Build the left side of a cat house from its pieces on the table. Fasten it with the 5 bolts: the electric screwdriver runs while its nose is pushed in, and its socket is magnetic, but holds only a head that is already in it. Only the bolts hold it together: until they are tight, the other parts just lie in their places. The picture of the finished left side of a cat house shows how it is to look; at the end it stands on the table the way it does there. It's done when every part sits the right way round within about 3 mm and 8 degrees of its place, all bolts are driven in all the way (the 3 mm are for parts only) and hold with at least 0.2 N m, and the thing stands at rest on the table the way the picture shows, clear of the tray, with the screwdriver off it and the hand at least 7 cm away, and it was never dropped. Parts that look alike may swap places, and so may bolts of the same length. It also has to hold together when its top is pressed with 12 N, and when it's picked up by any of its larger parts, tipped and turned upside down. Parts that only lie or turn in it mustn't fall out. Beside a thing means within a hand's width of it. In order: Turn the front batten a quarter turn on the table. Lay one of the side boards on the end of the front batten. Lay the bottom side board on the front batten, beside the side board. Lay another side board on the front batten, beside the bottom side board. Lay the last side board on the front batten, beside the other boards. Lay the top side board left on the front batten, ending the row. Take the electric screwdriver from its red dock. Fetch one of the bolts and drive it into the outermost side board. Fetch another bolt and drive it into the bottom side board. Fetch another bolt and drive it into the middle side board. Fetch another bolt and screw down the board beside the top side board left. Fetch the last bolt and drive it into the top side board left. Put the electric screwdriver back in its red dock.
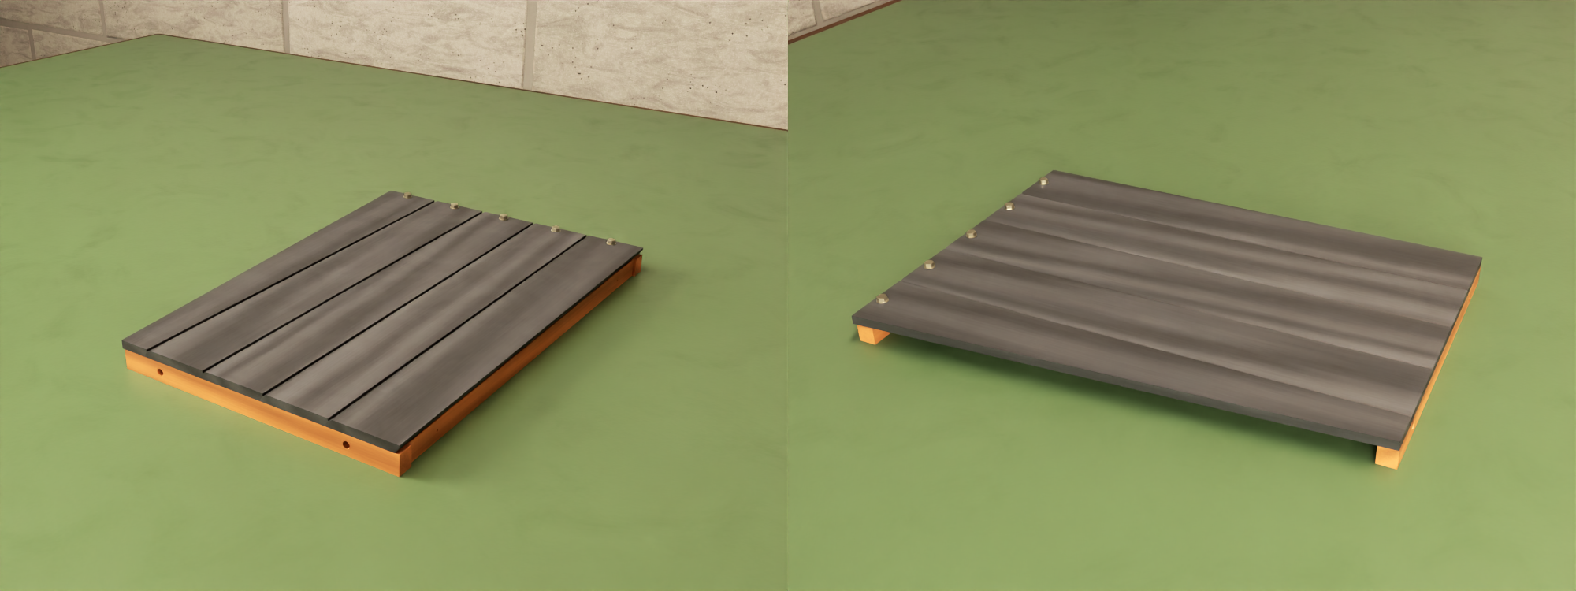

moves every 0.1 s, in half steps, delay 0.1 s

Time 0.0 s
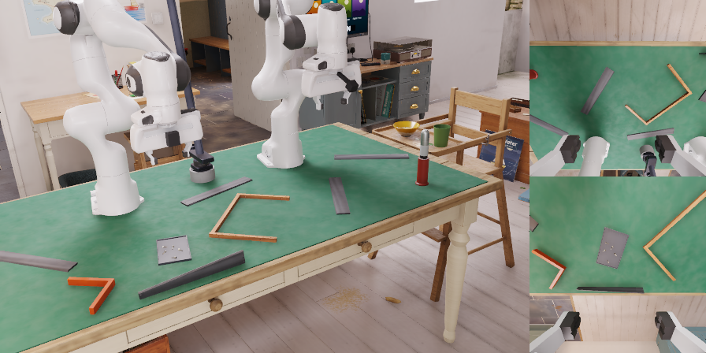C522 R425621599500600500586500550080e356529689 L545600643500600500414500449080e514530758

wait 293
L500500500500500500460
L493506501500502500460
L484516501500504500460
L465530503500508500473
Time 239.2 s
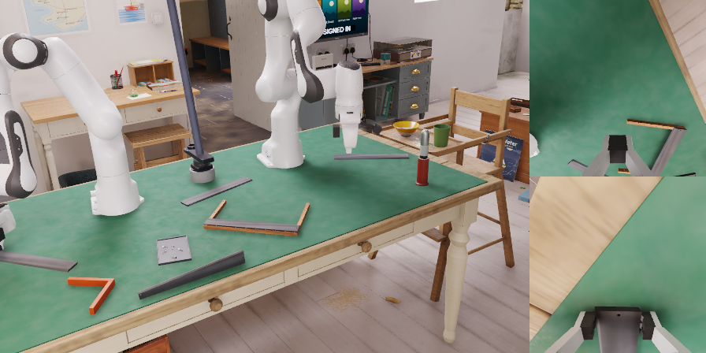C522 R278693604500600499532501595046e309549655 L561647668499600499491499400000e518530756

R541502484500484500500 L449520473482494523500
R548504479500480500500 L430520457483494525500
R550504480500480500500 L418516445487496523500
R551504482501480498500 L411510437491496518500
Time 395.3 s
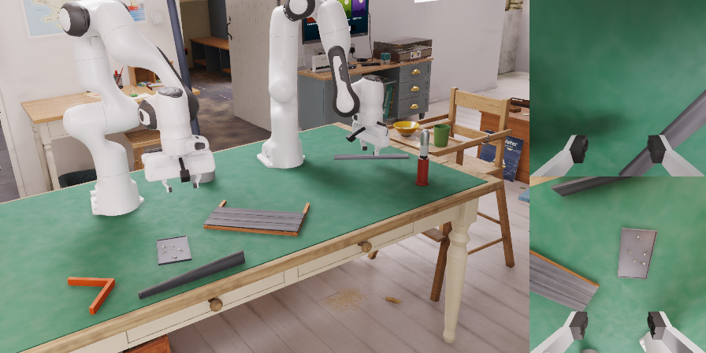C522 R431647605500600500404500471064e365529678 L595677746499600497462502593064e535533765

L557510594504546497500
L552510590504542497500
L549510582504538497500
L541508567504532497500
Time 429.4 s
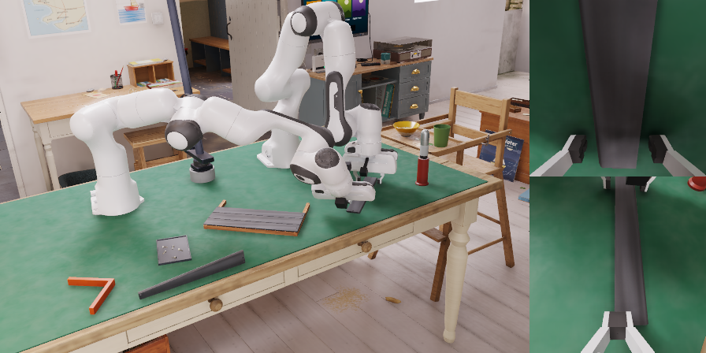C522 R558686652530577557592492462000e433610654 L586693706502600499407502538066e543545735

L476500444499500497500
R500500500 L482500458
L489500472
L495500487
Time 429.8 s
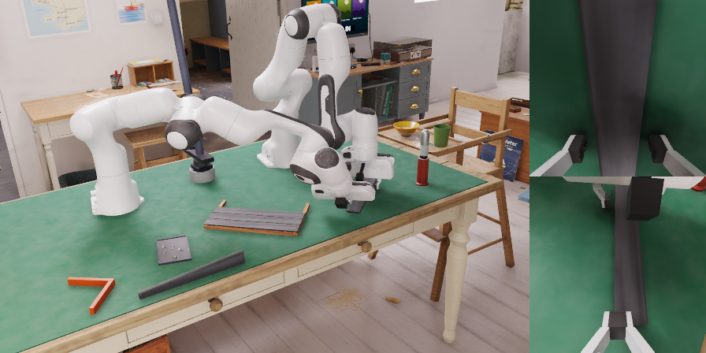C522 R558686652530577557592492462000e433610654 L581693694503600499408503538066e539546730

hold
hold
L500500500
hold
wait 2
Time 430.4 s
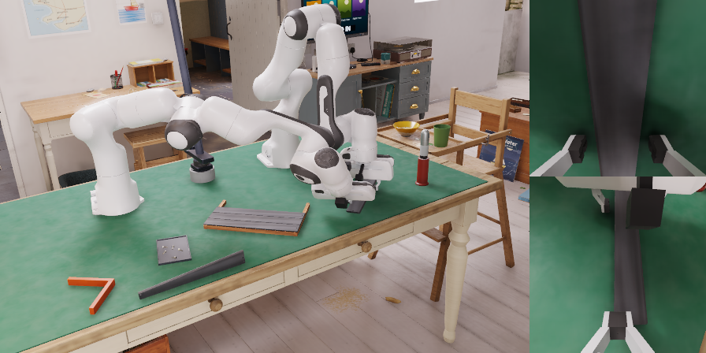C522 R558686652531577557592492462000e433610654 L580693692503600499408504538066e538546729

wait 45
L500500500500500500491
R502506501
R504512502
R502520505 L503500499
R503518504
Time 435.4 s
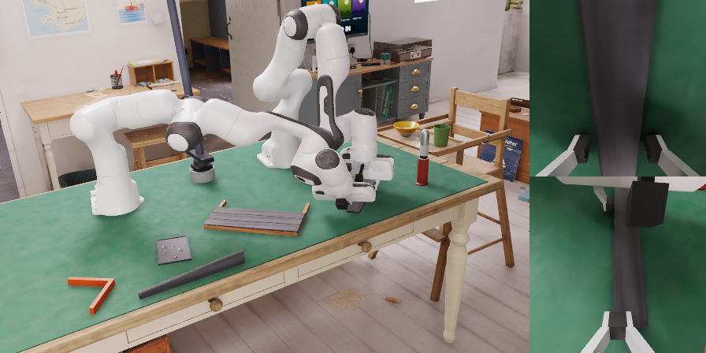C522 R559687653530577557592492462000e433612654 L580693692503600499408504538057e538546729

R502514501
R500510500
hold
hold
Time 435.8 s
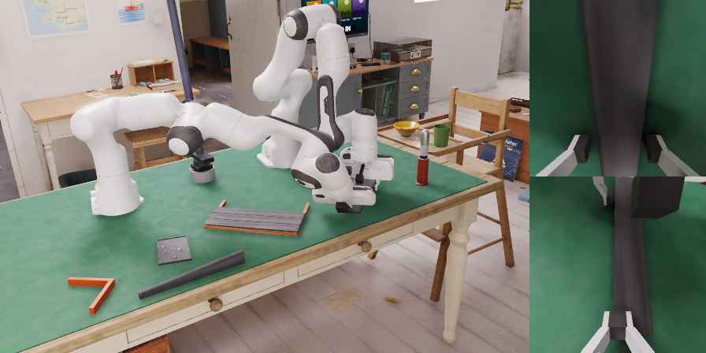C522 R559690653530577557592492462000e434615655 L581693692503600499408504538057e538546729

L500502500
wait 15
L500502500
hold
hold
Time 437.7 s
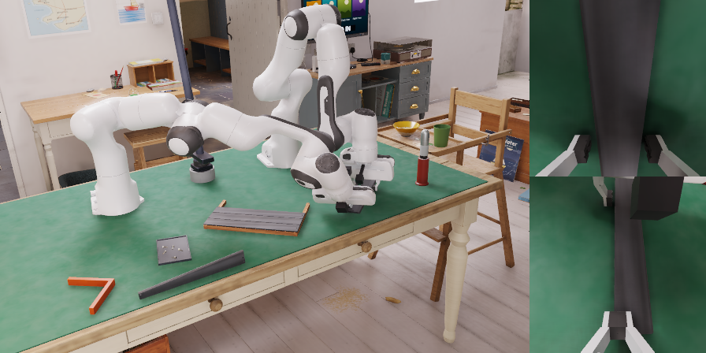C522 R559690653531577557592492462000e434615655 L581693692503600499408503538057e539547729

L500502500
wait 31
R500502500
R500504500
R500504500
R500504500
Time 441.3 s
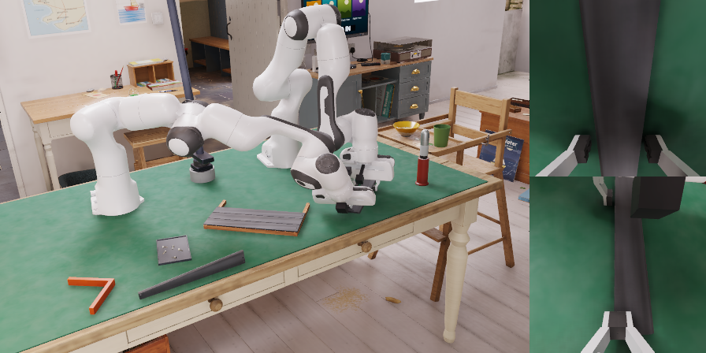C522 R559690653531576557592492462000e434615655 L581693692503600499408503538057e539547729

hold
R500506500
R500508500
hold
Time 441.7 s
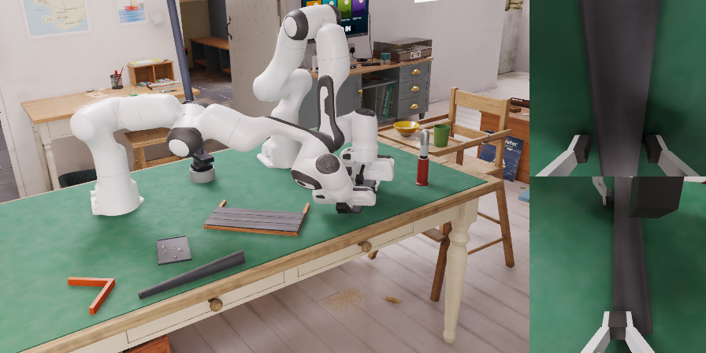C522 R559690653531576557592491462000e434616655 L581693692503600499408503538057e539547729

R497510501
R495510502
R492510503
R491510505
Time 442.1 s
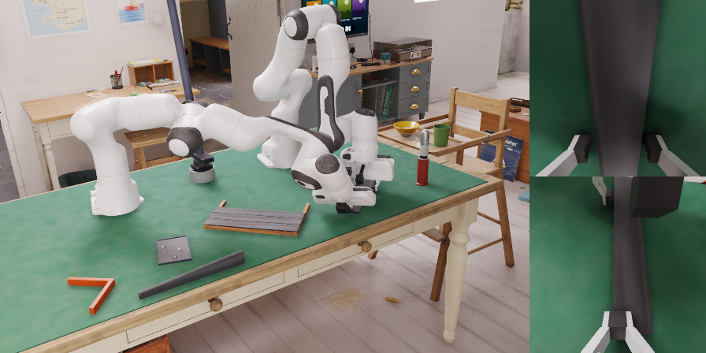C522 R559690653531576557592491462000e434616655 L581693692503600499408503538057e539547729

hold
hold
hold
hold
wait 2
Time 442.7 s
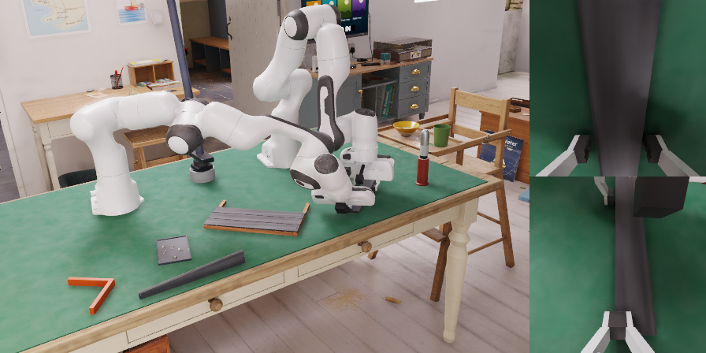C522 R558690653531576556592491462000e434614655 L581693692503600499408503538057e539547729

hold
hold
hold
hold
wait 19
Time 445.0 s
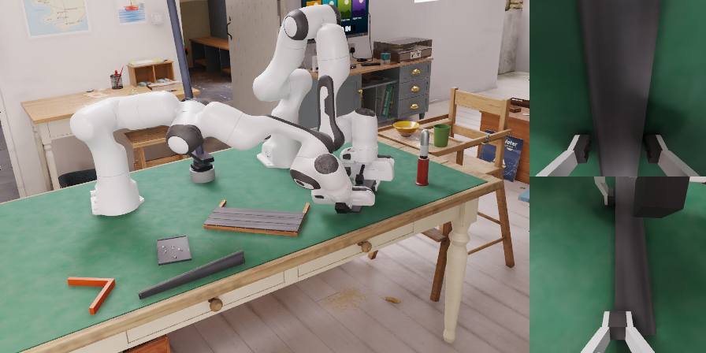C522 R558690653531576556592491462000e434614655 L581693692503600499408503538057e539547729

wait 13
L500502500500500500496
hold
hold
L500502500498500499496
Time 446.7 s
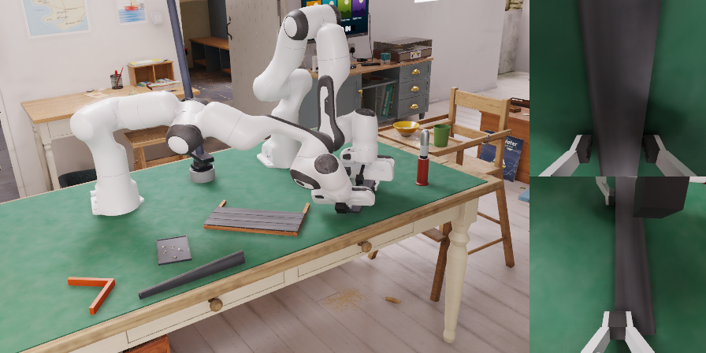C522 R558690653531576557592491462000e434614655 L581693692503600499408503538053e539547729

hold
L500502500500500500496
hold
L501502498501500498496
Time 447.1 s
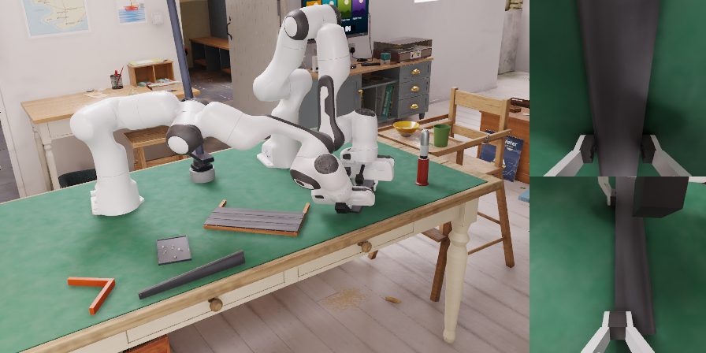C522 R558690653531576557592491462000e434614655 L581693692503600499408503538046e539547729

hold
hold
hold
L501502498498500499500
R497508501
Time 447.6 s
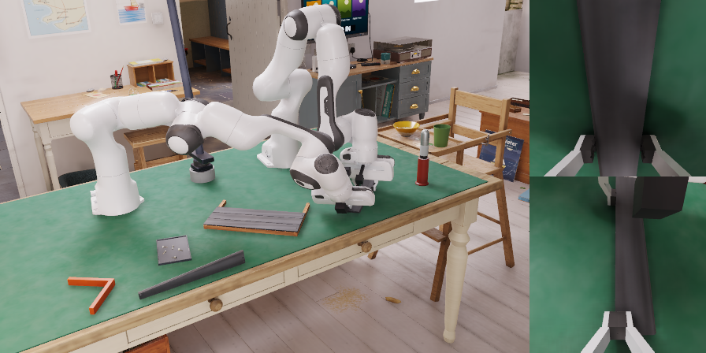C522 R558690653531576557592491462000e434614655 L581693692503600499408503538046e538547729

R496502500
R494492495
R493478488 L501498498
R492462480 L501490498
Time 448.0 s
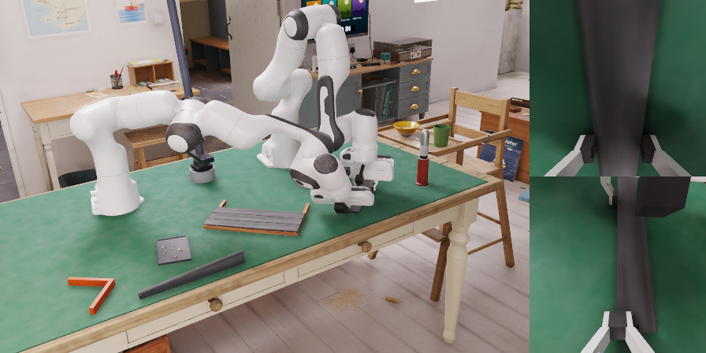C522 R557690653530577557592492462000e433612654 L581693692503600499408503538046e539547729

R488450470 L500478500
R483448461 L500468500
R483446456 L500458500
R486452464 L500458500
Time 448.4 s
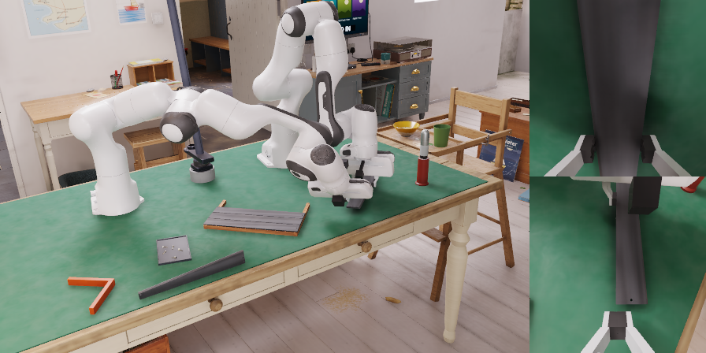C522 R555680646531576557592491462000e431602650 L581689692503600498408504538046e536544731

R491466473 L501468498
R493480483 L502482501
R495492493 L501492503
hold
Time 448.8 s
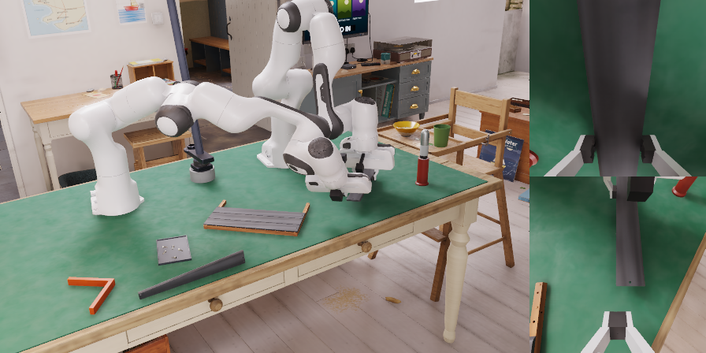C522 R553673641531577557592492462000e429597647 L581683692503600498408504538046e532540736

hold
hold
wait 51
R500500500500500500540
R494500495499500502540 L491498500500498500500
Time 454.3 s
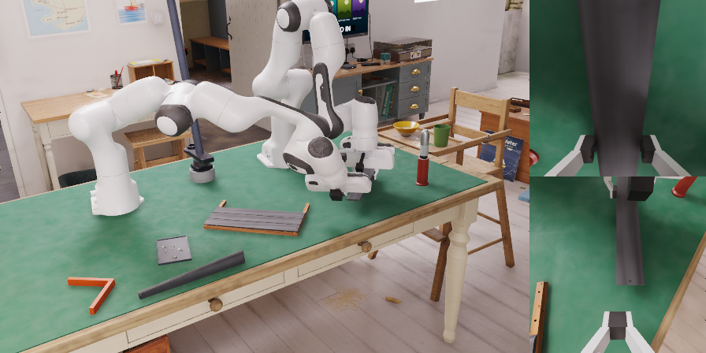C522 R553673641531577557592492462000e429596647 L581683692503600498408504538046e532540737

R484500488496502503540 L479494503499494502500
R462498473496506505540 L455490505497488501500
R441498461492510507533 L436488504497482501500
R422500445490514511500 L416486495497474501500
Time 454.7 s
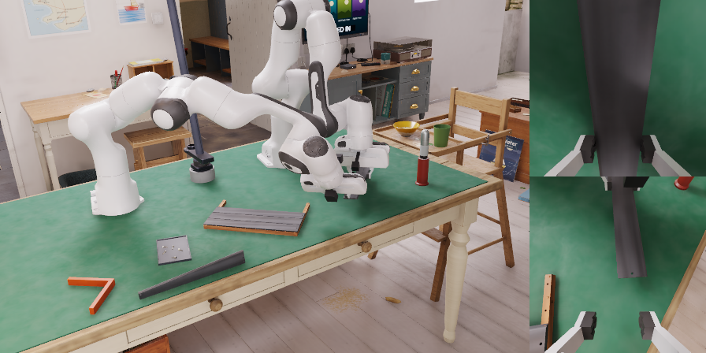C522 R547673637530579554591493459052e428591646 L574681693503600497405504532046e530538738

R413502440489514513500 L403486484498466504500
R409502436489516514500 L401488466497462505500
R408500438489516514500 L405492448497460505500
R407500440489516514500 L411496435496460505500
